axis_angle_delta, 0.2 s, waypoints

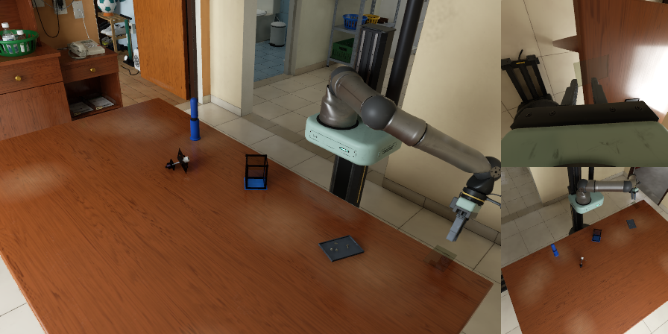R 203 573 52, 48 1 -88, 88 1 48, 26. Base. Camera 1297 812 848, -59 -61 -53, -73 68 4

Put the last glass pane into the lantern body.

position: -0.4 0.0 0.0; rotation: 0.02 -1.00 0.00 8.8
